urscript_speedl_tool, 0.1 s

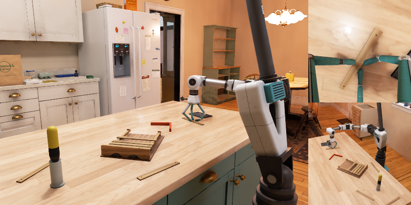R 257 467 1543, 0 100 0, 86 0 52, 24, tips 0 -20 166, 15 11 166, -15 11 166. Base. Camera 446, 0 20 98, 100 1 0

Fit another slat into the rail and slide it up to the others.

speedl(in_tool([-0.010, -0.028, -0.071, 0.00, 0.00, 0.00]), a=5)
rq_move(245)
set_thumb([0.000, 0.000, 0.000])
set_index([0.000, 0.000, 0.000])
set_middle([0.000, 0.000, 0.000])
set_base([0.000, 0.000, 0.00])
